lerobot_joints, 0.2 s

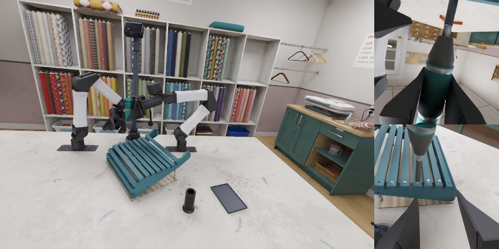R joints 127 7 129 83 149 -71, 88 -61 144, 88 26 -40, 42 -82 39, 62. L joints 83 -40 137 9 106 4, 143 -9 230, 38 -89 -26, 92 40 0, 37. Camera 990 135 556, -91 18 -37, 15 98 11
{"right_j1.pos": 127.4, "right_j2.pos": 6.5, "right_j3.pos": 129.1, "right_j4.pos": 83.5, "right_j5.pos": 148.7, "right_j6.pos": -71.3, "right_grip.pos": 83, "left_j1.pos": 82.7, "left_j2.pos": -40.4, "left_j3.pos": 137.2, "left_j4.pos": 9.0, "left_j5.pos": 105.6, "left_j6.pos": 4.2, "left_grip.pos": 50}

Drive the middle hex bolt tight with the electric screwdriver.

{"right_j1.pos": 127.4, "right_j2.pos": 6.5, "right_j3.pos": 129.2, "right_j4.pos": 83.5, "right_j5.pos": 148.6, "right_j6.pos": -71.3, "right_grip.pos": 82, "left_j1.pos": 82.7, "left_j2.pos": -40.4, "left_j3.pos": 137.2, "left_j4.pos": 9.0, "left_j5.pos": 105.6, "left_j6.pos": 4.2, "left_grip.pos": 37}
